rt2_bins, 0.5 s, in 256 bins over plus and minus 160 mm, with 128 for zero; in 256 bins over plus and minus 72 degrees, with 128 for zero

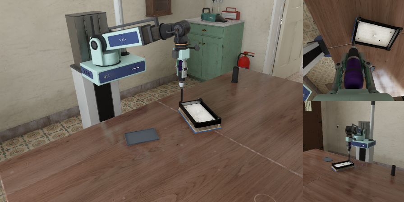R 531 168 213, 1 1 -100, 99 -17 1, 32. Base. Camera 1396 -670 658, -72 53 -44, 61 79 -5

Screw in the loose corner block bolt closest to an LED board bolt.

0 129 129 127 128 128 128 195 128 128 128
